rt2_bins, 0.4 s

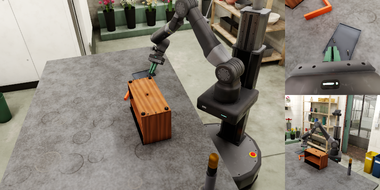R 140 -524 19, 70 7 -71, 10 -100 1, 6. Base. Camera 1167 478 867, -55 -60 -59, -69 72 -8

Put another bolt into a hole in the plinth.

0 128 127 137 128 128 128 255 128 128 128
